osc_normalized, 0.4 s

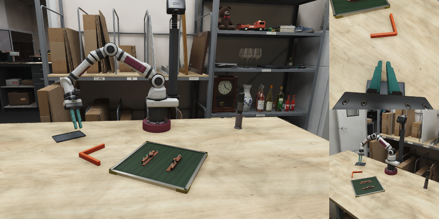R 171 -410 844, 48 26 -84, 53 -85 4, 11. Camera 1264 -126 1212, -96 13 -25, 13 99 2

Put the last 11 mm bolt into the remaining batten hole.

[-0.433, -0.315, -0.097, 0.094, -0.106, -0.116, 0.71]
